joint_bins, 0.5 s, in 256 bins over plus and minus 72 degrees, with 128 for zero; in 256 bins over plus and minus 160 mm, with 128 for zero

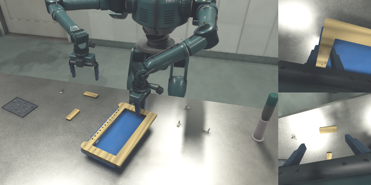R joints 93 70 -105 119 -95 79 -130, 382 -300 121, 0 0 -100, 0 100 0, 110. L joints 90 6 -113 69 99 -69 135, 510 6 64, -1 0 -100, 96 -27 -1, 31. Torso joints 374. Base. Camera 1362 201 832, -77 -18 -61, -23 97 0

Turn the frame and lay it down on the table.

126 128 129 128 126 127 128 255 124 135 132 123 124 126 57 0 133 128 128 128
